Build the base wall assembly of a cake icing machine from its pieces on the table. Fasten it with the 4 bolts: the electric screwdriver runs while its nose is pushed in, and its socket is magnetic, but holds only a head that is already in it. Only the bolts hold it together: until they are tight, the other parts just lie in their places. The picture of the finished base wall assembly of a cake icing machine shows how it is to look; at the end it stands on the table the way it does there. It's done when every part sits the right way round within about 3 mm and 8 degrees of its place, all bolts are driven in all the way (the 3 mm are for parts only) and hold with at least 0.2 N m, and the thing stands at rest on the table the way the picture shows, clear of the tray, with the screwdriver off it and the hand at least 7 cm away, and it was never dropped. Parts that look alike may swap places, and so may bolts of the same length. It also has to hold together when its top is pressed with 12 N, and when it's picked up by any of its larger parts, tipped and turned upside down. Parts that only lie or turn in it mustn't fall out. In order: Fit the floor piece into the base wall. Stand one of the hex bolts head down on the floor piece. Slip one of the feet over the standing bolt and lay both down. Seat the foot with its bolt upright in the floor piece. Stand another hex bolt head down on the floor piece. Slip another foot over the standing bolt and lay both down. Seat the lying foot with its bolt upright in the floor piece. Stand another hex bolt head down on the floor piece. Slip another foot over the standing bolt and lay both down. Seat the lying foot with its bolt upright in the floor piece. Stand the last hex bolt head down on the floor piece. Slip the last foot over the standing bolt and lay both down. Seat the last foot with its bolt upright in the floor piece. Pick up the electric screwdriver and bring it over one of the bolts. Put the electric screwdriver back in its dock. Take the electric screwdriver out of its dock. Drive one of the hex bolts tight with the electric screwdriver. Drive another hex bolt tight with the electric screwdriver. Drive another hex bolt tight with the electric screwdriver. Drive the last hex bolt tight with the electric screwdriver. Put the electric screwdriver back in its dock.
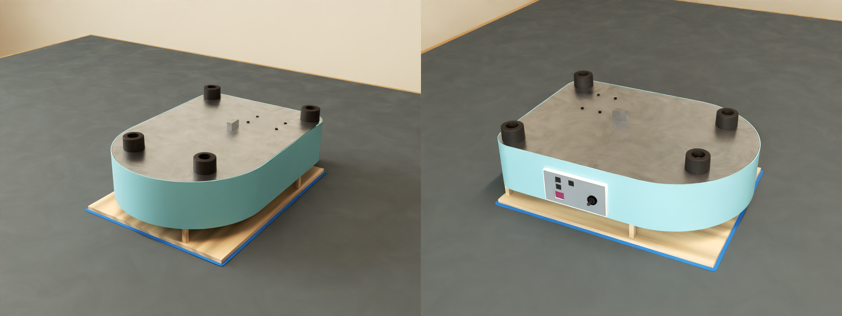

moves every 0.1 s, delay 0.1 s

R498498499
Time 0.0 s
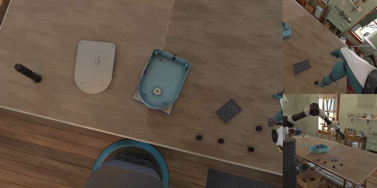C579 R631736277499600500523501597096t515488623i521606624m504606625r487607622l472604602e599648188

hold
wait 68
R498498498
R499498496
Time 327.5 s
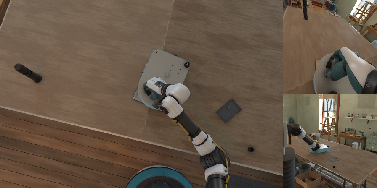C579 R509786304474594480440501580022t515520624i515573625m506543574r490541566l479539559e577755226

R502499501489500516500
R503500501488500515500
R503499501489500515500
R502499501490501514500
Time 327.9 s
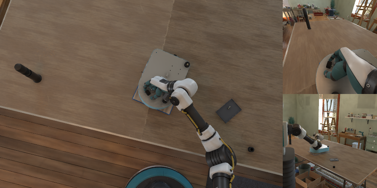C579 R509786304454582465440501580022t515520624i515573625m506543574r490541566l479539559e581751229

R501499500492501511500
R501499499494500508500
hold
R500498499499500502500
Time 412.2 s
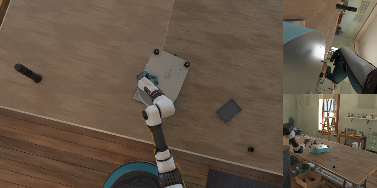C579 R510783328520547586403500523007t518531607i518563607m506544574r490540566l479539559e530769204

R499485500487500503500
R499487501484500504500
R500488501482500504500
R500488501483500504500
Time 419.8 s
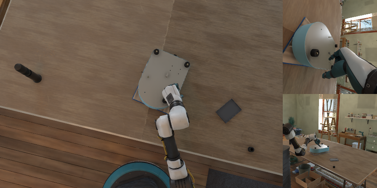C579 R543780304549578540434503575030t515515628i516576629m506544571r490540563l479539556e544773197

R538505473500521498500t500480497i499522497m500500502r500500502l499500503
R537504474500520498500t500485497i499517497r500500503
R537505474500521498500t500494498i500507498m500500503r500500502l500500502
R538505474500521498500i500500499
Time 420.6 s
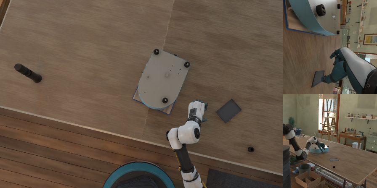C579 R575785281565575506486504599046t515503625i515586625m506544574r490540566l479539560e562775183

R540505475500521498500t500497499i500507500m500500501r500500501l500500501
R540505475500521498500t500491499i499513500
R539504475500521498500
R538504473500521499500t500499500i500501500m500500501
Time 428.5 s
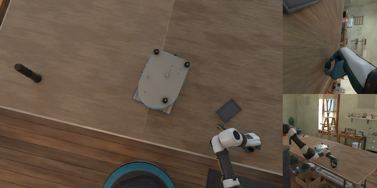C579 R638809237537571440585500553011t516528624i515565625m506544565r490543557l478542552e595758174

R499484501
R496477507503500502500
R491476519508498505500
R484478530513496508500t500507499
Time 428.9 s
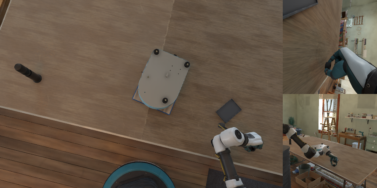C579 R637804239536573442585500553011t516528624i515565625m506544565r490543557l478542552e598755174

R479481535515495510500
R476482536516495511500
R474482536516495511500t500508498
R472482534515494512500
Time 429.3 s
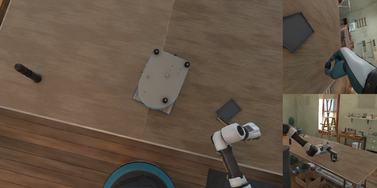C579 R630798252530586458582500558012t515528624i515565625m506544565r490543557l478542552e602749177

R470482532515493512500
R469482531515493513500t501507498
R468481530514493513500
R466481529514493514500
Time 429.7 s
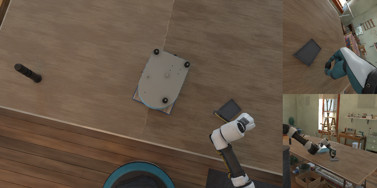C579 R619792266517596479576500565011t515528624i515565625m506544565r490543557l478542552e604745179

R465481526513493514500
R464482523512492514500
R463482521512492514500
R464484518512492515500
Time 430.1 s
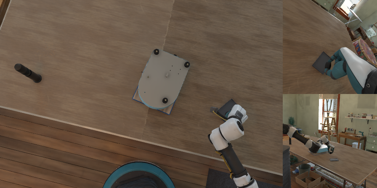C579 R602784279497600500568502573011t515528624i515565625m506544565r490543557l478542552e606740181

R464484516511492515500
R464485514511492516500
R465485513511492516500
R466486511510492516500
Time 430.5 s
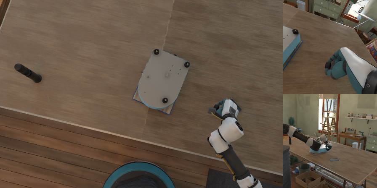C579 R589779285479597512560503580011t515528624i515565625m506544565r490543557l478542552e609734181

R467487510510492516500
R468488508510492516500
R472488507510493516500
R475489505510493516500
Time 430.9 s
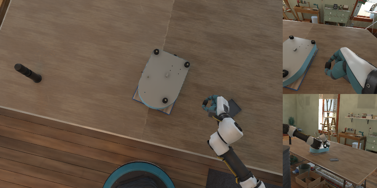C579 R574773290454586523549503587011t515528624i515565625m506544565r490543557l478542552e611730181

R478490503510493516500
R483495501508494512500
R490504500505497507500
R494509500502499504500
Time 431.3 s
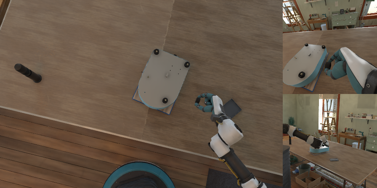C579 R565771292437573527541501591011t515528624i515565625m506544565r490543557l478542552e613728180

R497506500501499502500
hold
hold
hold
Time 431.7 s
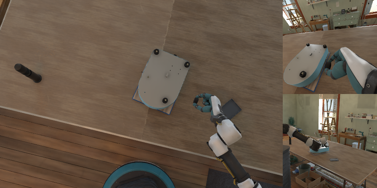C579 R564773292435570528540501592011t515528624i515565625m506544565r490543557l478542552e610734178

hold
B503503500
B511509500
B521518500
B531527500
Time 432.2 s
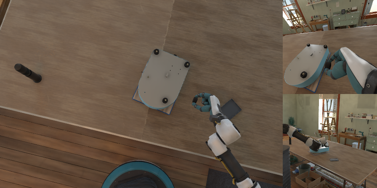C579 R562773294434570528540501592011t515528624i515565625m506544565r490543557l478542552e608734180

B538533500
B544538499
B545539499
B545539499
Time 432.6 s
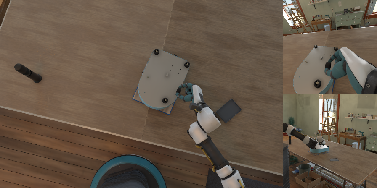C579 R542773306435570528540501592011t515528624i515565625m506544565r490543557l478542552e591735191

B542536500
B536531500
B528524500
B518515500
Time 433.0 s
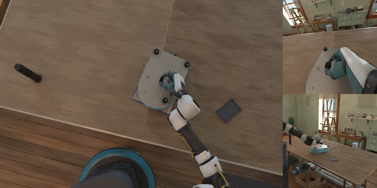C579 R523773319435571528540501592011t515528624i515565625m506544565r490543557l478542552e571734203

hold
hold
hold
hold
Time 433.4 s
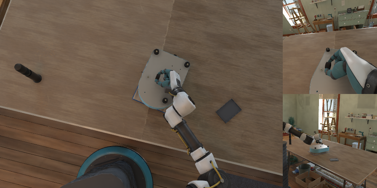C579 R521773321435570528540501592011t515528624i515565625m506544565r490543557l478542552e566733207

hold
hold
Rt501507499
hold
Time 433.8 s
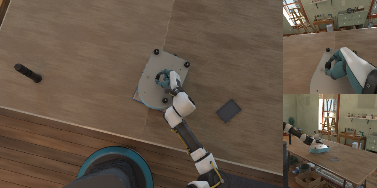C579 R520773321435571528540501592011t515528624i515565625m506544565r490543557l478542552e566734207

hold
hold
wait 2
R499500499
R498508499
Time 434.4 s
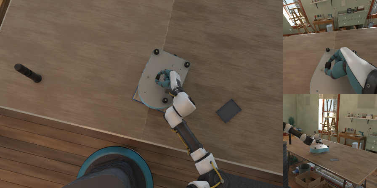C579 R521773321435570528540501592011t516528624i515565625m506544565r490543557l478542552e566734207

R497518499
R496522500
R496519500
R497511500
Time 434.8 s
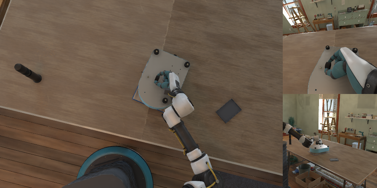C579 R520779321435570528540501592011t516528624i515565625m506544565r490543557l478542552e562743206

hold
hold
hold
hold
hold
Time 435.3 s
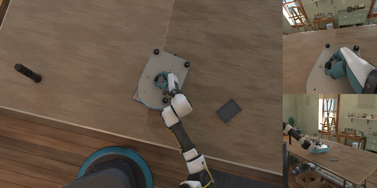C579 R519783321435570528540501592011t516528624i515565625m506544565r490543557l478542552e559747205

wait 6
Rt501508498
R499499499t501509497i501492498
R499503499t501512497i501489498m500500499r500500499
R499507499i501489497l500500499
R499508499m500500498
R499506500i502488497
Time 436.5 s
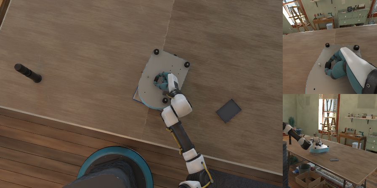C579 R519784321435570528540501592010t516529624i515565626m506544564r490543557l478542552e558748205

hold
Rt501509498i501492498
R499499499t500503499i500497499
Rt500499500i500501500
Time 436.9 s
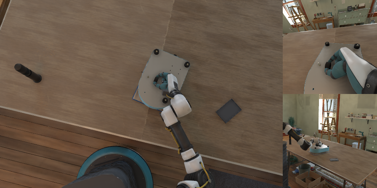C579 R519786321435570528540501592011t516529624i515565626m506544563r490542557l478541551e557750205

Rt500497500i500503500
R499498499t500495500i500505500
Rt500492500i500507500m500499505r500499502l500500503
Rt500495500i500505500m500498507r500498507l500499503
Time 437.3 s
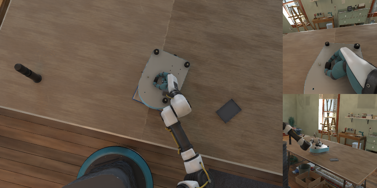C579 R519786321435570528540501592014t516527624i515568626m506544563r490542557l478541551e557750205

Ri500502500m500498508l501498506
R499498499500500499500m500500506r500499503
R499498499499500496500m500501504r500500502l500500503
R498497500498500493500r500500502l500500502
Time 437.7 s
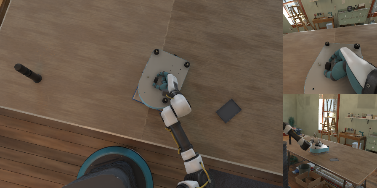C579 R519786321435571528540501592021t515521624i515573626m506542570r490540563l478540556e557750205

R497496501495500488500m500501502
R496495501493500484500r500500502
R496496501492500482500l500500501
R497496501492500481500
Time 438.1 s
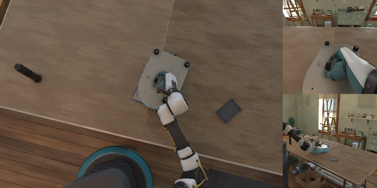C579 R519786321446581523540500592022t515521624i515573626m506544574r490540565l478540559e553754208

R496496501492500481500
R495496501492500481500
R495497501492500481500
R496498501492500481500
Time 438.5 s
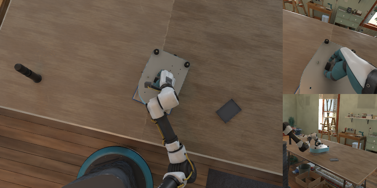C579 R519785321469594513540500592022t515521624i515573626m506544574r490540566l478540559e540762215

R496498500492500481500
R495497500492500481500
R495497501492500481500
R496498501492500481500
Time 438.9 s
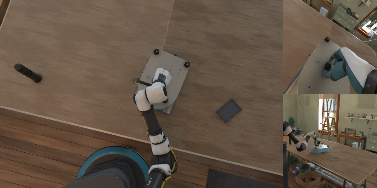C579 R518785321494600502540500592022t515521624i515573626m506544574r490540566l478540559e522768224

R496499500492500481500
R496499500492500481500
R496499501492500481500
R496499501492500481500
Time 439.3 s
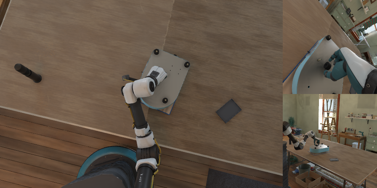C579 R518785321516598492540500592022t515521624i515573626m506544574r490540566l478540559e506769230

R496499500492500481500
R496500500492500481500
R496500500492499481500
R496500500492499481500
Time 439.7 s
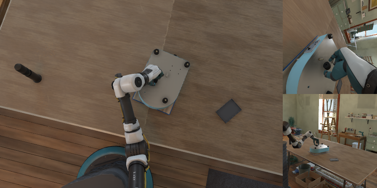C579 R518785322544588480540501592022t515521624i515573626m506544574r490540566l478540559e494768234

R497500500493500482500
R498501500493500483500
R498500500495500487500
R498499500496500491500
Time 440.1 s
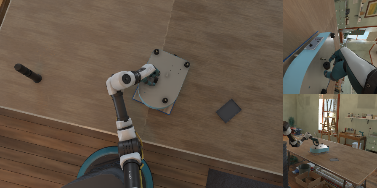C579 R518785322564572472540501592022t515521624i515573626m506544574r490540566l478540559e487766236

R498499499498500495500
hold
hold
hold
